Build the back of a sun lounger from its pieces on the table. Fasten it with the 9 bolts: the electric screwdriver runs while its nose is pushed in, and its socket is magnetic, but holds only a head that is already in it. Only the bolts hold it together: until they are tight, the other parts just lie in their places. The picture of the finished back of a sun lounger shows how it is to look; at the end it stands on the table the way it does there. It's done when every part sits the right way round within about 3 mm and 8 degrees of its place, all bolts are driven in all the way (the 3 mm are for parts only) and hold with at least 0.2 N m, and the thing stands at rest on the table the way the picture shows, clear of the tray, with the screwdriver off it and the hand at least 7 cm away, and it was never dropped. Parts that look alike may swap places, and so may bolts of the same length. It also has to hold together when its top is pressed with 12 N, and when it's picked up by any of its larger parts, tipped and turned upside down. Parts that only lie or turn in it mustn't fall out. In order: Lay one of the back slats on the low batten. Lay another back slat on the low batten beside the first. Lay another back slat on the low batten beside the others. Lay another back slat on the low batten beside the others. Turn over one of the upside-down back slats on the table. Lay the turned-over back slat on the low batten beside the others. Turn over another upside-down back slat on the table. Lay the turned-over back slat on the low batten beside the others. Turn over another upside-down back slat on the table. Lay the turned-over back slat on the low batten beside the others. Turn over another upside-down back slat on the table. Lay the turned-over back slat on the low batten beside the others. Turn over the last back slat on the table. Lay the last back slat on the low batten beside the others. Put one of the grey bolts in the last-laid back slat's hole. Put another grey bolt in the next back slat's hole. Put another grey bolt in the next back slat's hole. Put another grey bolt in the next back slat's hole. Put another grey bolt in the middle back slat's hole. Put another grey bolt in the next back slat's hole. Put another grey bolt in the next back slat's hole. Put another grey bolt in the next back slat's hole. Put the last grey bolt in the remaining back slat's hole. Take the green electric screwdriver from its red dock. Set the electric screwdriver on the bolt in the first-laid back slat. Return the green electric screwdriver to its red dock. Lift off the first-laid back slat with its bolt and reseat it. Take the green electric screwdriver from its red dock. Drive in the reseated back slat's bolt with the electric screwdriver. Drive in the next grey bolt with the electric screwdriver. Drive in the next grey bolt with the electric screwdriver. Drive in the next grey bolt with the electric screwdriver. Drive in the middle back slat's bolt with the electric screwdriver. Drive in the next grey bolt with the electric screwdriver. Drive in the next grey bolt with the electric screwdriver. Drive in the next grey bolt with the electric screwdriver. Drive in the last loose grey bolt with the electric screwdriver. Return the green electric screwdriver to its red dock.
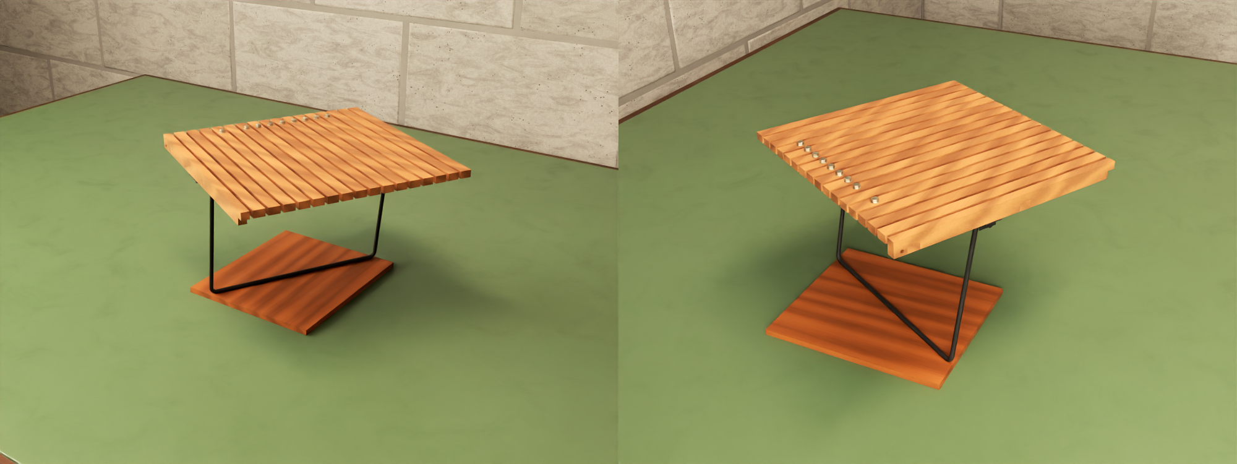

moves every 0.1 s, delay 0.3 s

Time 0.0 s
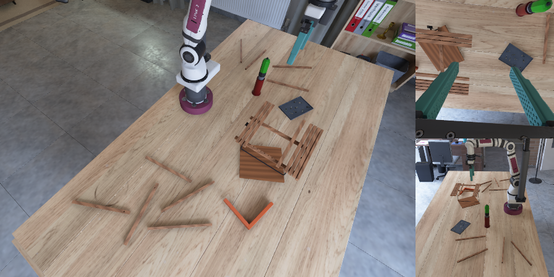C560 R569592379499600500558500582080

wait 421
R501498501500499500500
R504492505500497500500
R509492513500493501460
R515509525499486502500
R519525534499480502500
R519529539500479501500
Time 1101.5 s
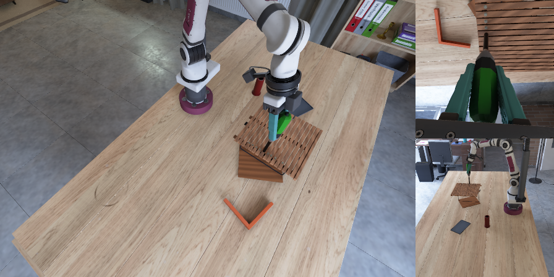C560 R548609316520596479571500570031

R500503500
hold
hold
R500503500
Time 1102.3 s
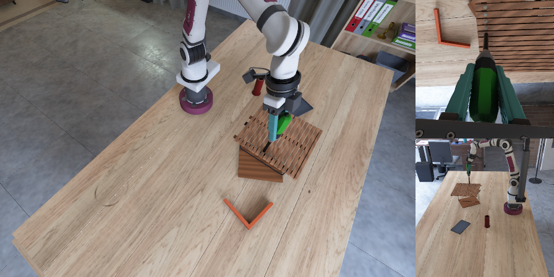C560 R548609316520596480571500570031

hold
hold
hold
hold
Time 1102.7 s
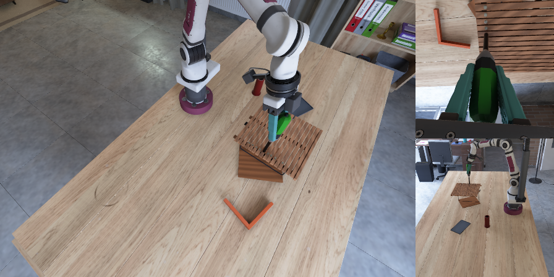C560 R548610316520596480571500570031

hold
hold
R500504500
hold
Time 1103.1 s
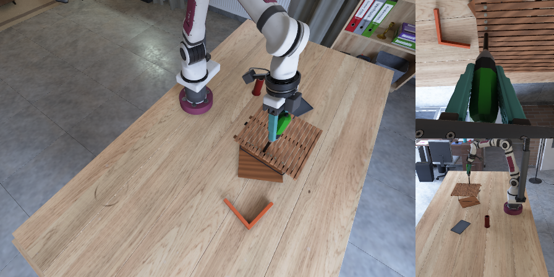C560 R548610316520596480571500570031

hold
R500504500
hold
hold
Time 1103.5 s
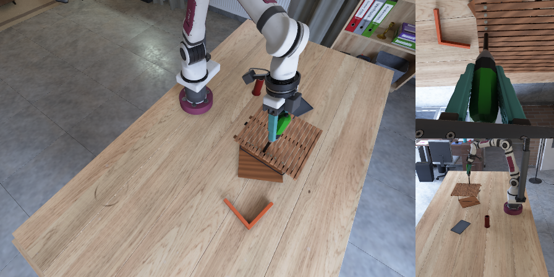C560 R548610316520596479571500570031

hold
R500504500
hold
hold
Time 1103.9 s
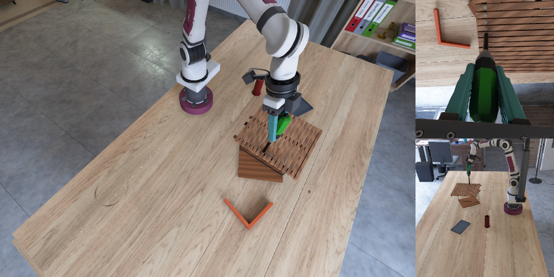C560 R548610316520596479571500570031

R500504500
hold
R500504500
hold
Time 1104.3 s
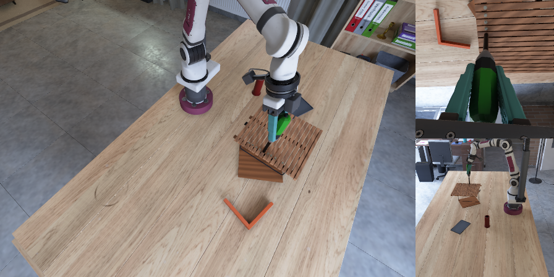C560 R548610316520596479571500570031

R500504500
hold
R500504500
hold
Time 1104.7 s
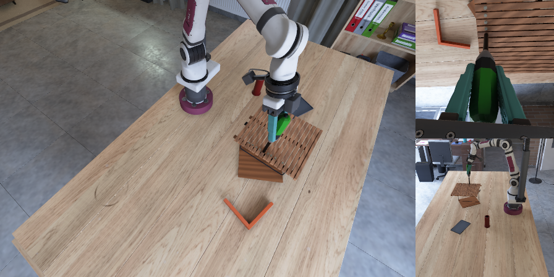C560 R548610316520596479571500570031

hold
hold
hold
hold
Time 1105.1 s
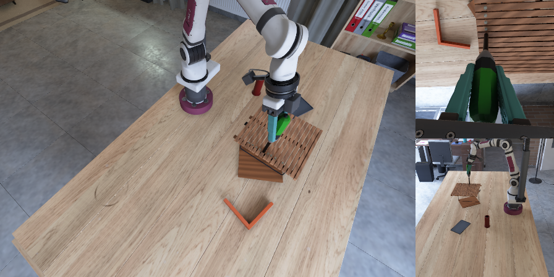C560 R548611316520596479571500570031

hold
hold
hold
hold
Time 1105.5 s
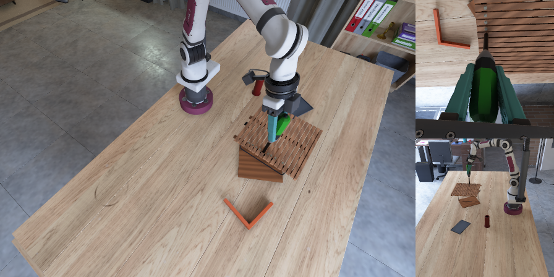C560 R548611316520596479571500570031

hold
hold
hold
hold
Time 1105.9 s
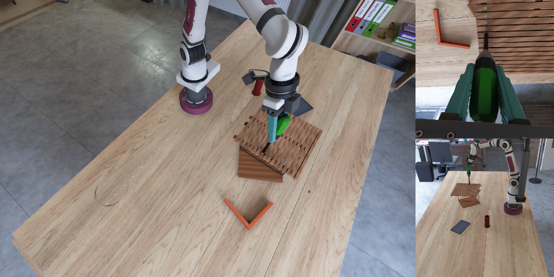C560 R548611316520596479571500570031

hold
hold
hold
hold
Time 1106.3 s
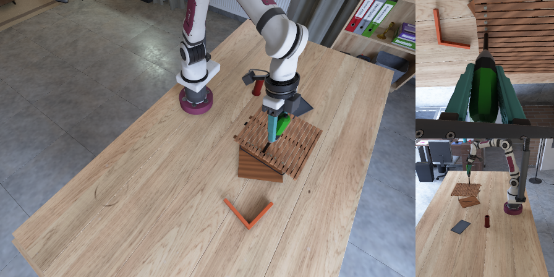C560 R548611316520596479571500570031

hold
hold
R500502499
R499499499501500500500
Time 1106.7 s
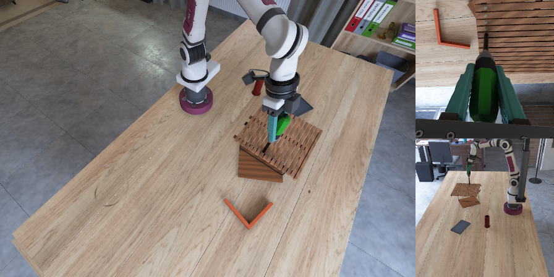C560 R548611316520596479571500570031

R497498497502500498500
R494499495505500495500
R492501492508500493500
R490501491509501492500
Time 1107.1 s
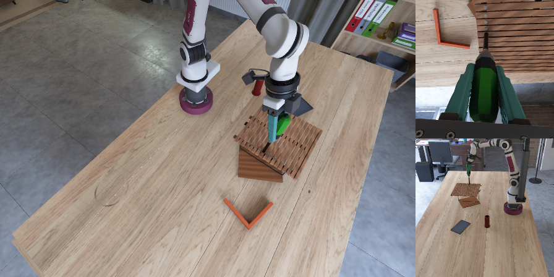C560 R548610316521596480571499570031

R489502490510501490500
R488503489511500489500
R489504490510500490500
R490504491509500491500
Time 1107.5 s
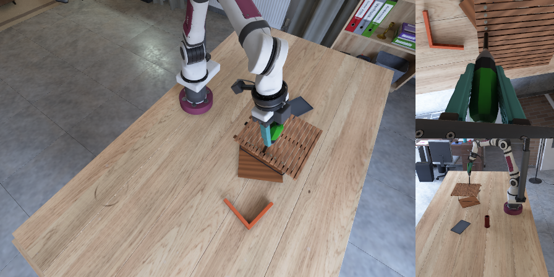C560 R544610312533594492570481569030

R493503492507500493500
R495500494505500496500
R498495497
R502491501498501502500
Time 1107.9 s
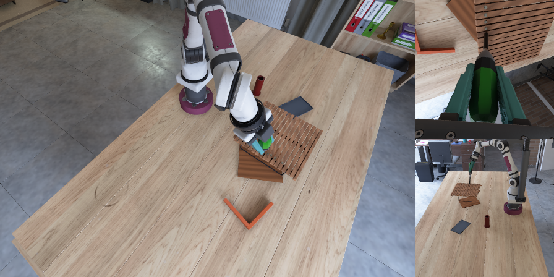C560 R540612308548588507565460565031

R507488504494501506500
R512487506491500509500
R515487508489499511500
R517489509489499511500
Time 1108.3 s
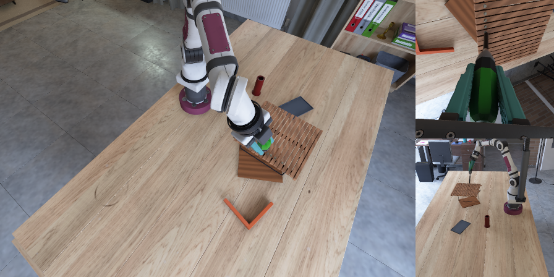C560 R540610308547588507566460564031

R517492509489500511500
R515495508490500510500
R512496506492500508500
R509496504494500505500
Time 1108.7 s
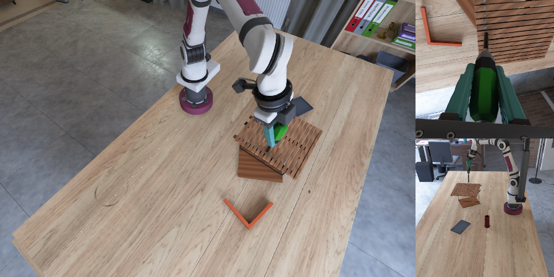C560 R546605311531595492570483569030

R505498503496500503500
R502499502
R501499501499500501500
hold
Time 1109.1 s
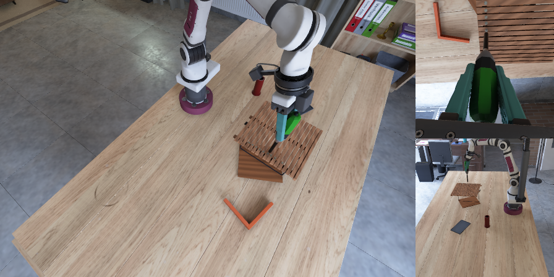C560 R551604313521596481571499570031

hold
hold
hold
hold
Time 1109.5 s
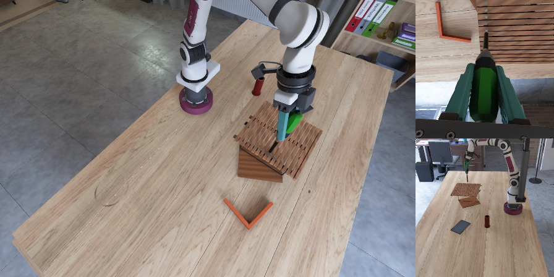C560 R552604314519596479571501570031

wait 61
R500500500
R500503501
R499506502
R499506501
R499505500
R500503500
R500501500
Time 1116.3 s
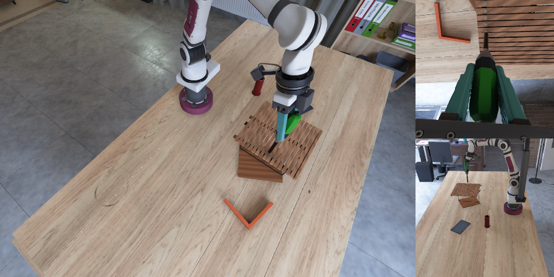C560 R551605314520596479571501570031

hold
R500500500
hold
hold
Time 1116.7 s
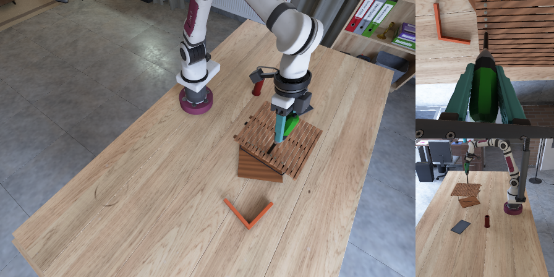C560 R551607314519596479571501570031

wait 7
R500500501
R500502501
R500502500
hold
hold
hold
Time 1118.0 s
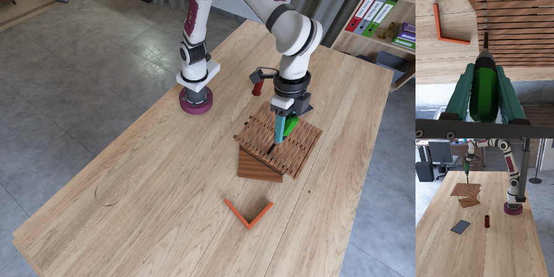C560 R551608314519596479571501570031

hold
hold
hold
hold
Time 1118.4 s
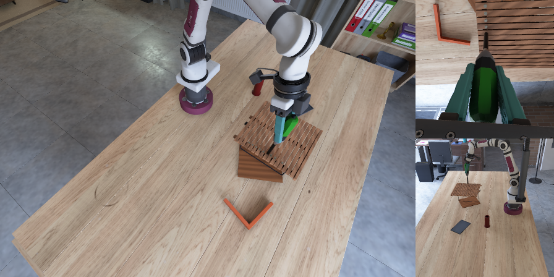C560 R551608314519596479571501570031

hold
hold
hold
hold
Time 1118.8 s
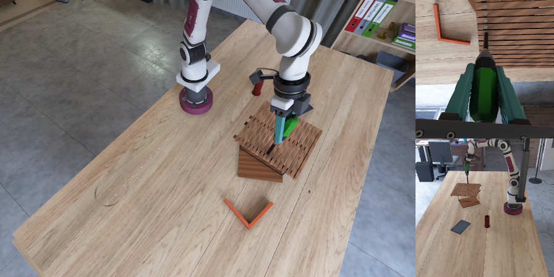C560 R551608314519596479571501570031

hold
R499500500
R499500501
R499499501
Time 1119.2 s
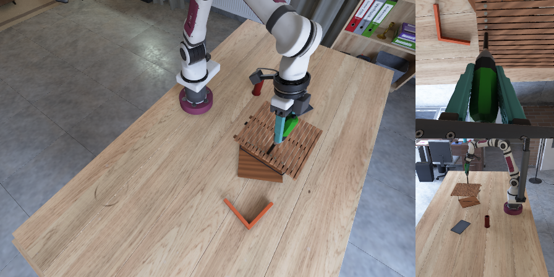C560 R551608314519596479571501570031

R500500500
R500501500
R500502500
hold
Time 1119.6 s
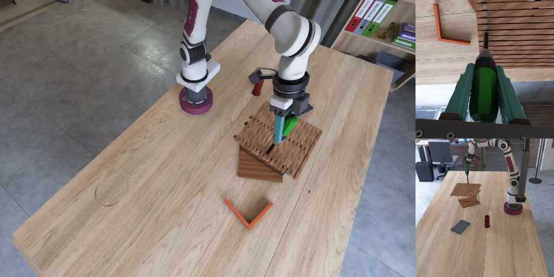C560 R551608314519596479571501570031

R500503500
R500504500
R500504500
R500505500
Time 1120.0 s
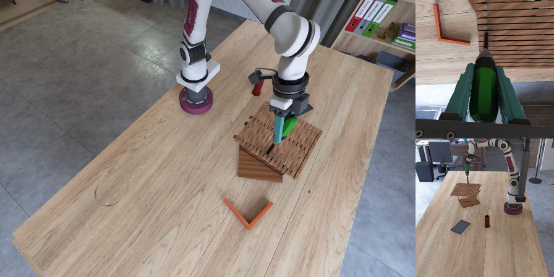C560 R551608314519596479571501570031

hold
hold
hold
hold
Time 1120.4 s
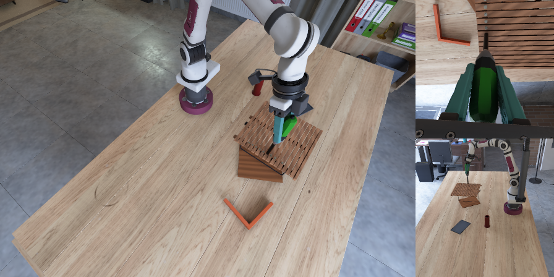C560 R551609314519596479571501570031

R500504500
hold
R500504500
hold
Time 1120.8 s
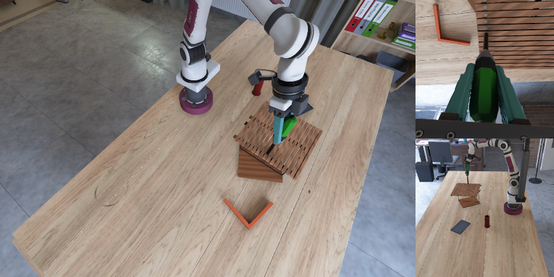C560 R551609314519596479571501570031

R500504500
hold
R500504500
hold
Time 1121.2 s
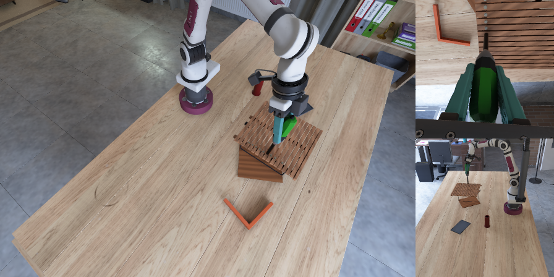C560 R551609314519596479571501570031

R500504500
hold
R500504500
hold
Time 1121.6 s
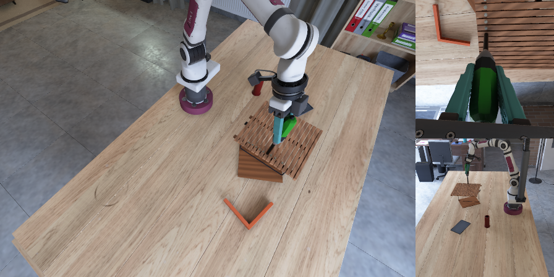C560 R551610314519596479571501570031

R500504500
hold
R500504500
hold
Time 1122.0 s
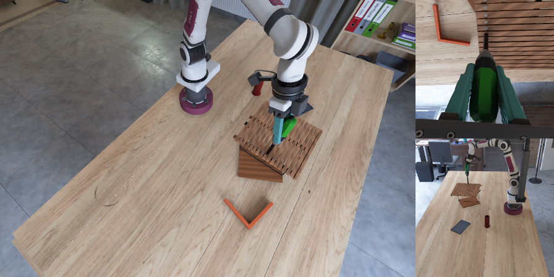C560 R551610314519596479571501570031

hold
R500504500
hold
R500504500
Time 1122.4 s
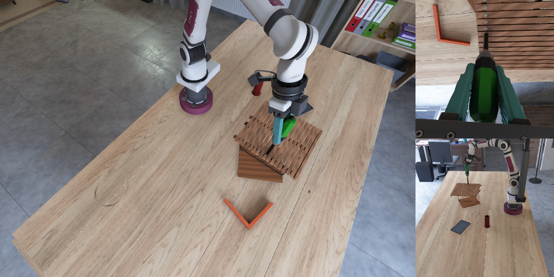C560 R551610314519596479571501570031

hold
R500504500
hold
hold
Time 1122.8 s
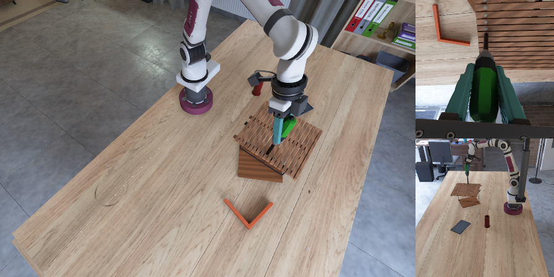C560 R551610314520596479571501570031

R500504500
hold
hold
hold
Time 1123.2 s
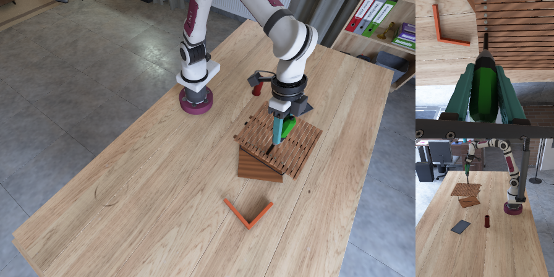C560 R551610314520596479571501570031

R500504500
R500505500
hold
hold
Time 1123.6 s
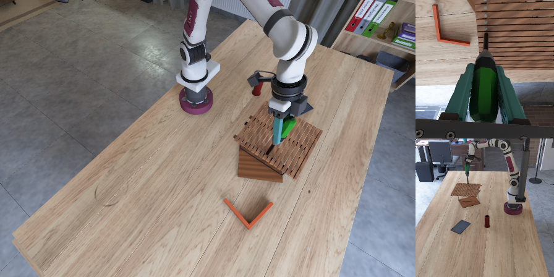C560 R551610314520596479571501570031

hold
hold
hold
hold
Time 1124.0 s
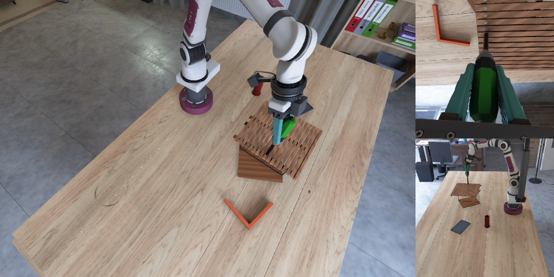C560 R551611314520596479571501570031

hold
hold
hold
hold
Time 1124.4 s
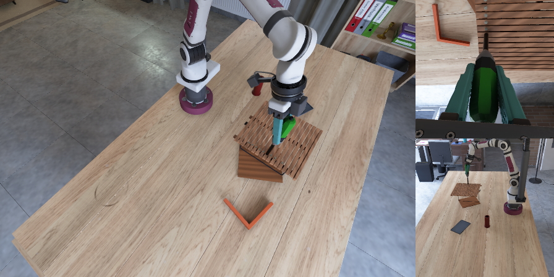C560 R551611314520596479571501571031

hold
hold
hold
hold
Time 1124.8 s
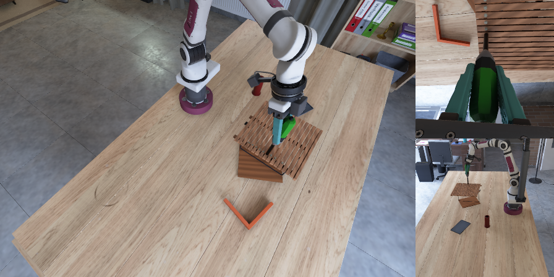C560 R551611314520596479571501570031

hold
hold
hold
R500503499
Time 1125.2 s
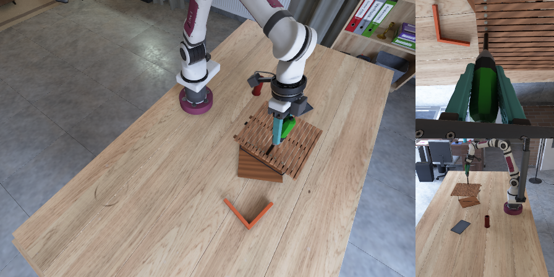C560 R551611314520596479571501570031

R499500499
R498498499501500499500
R496499496504500496500
R493501493507500494500
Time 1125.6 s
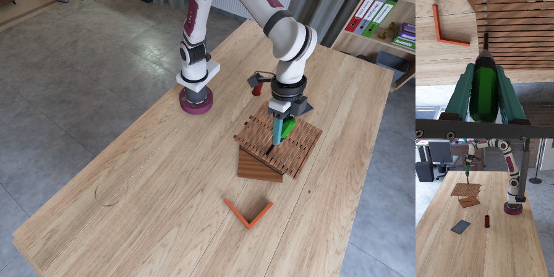C560 R551611314520596479571501570031

R491502491509500492500
R489503490510501490500
R489504489510501489500
R490504489510500490500
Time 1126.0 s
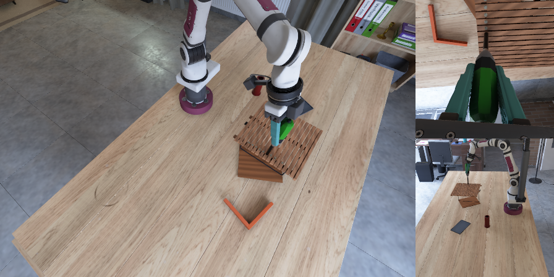C560 R549610313525596485571492570031

R491504490510500490500
R492503492508501491500
R494501494506501494500
R496497496503500497500
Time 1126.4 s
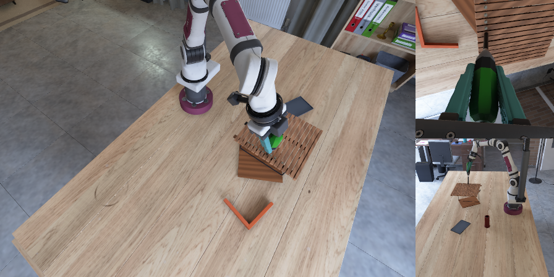C560 R544611308541591501567469567031

R500493499499500501500
R504489503496500504500
R509487506493500508500
R514488507490500511500
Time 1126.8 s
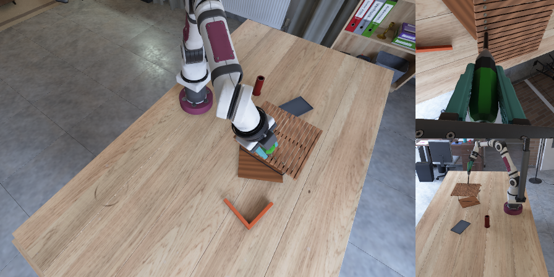C560 R542611305549586509564457563031

R516489507489500511500
R516491507489500511500
R515495507490500510500
R514496507491499508500
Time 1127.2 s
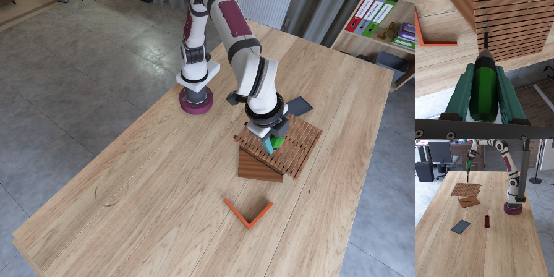C560 R546607307539592499569472567031

R510497506493499506500
R507497504495500504500
R503499503498500502500
R501499502499500501500
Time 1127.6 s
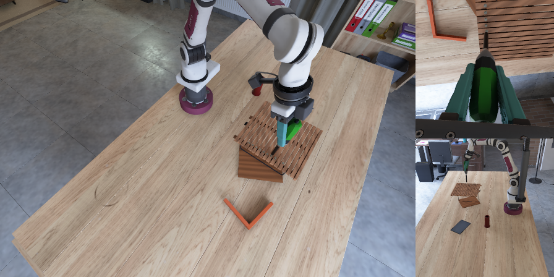C560 R552604310524596485571493570031

hold
R500499500500500501500
hold
hold
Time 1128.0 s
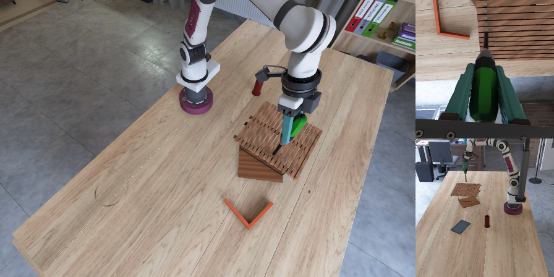C560 R554604311520596480571500570031

hold
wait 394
R500501500
R500504501
R499505502
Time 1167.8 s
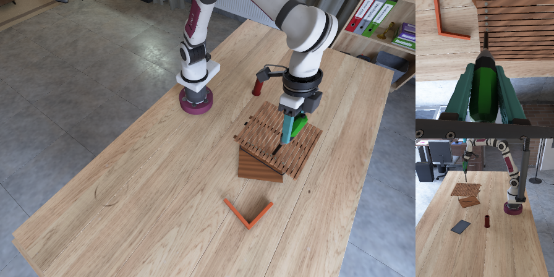C560 R554604311519596480571500570031

R500504501
R500503501
R500502501
R500501500
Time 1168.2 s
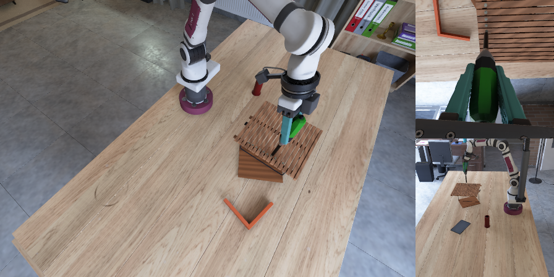C560 R554606312519596480571500570031

hold
hold
hold
hold
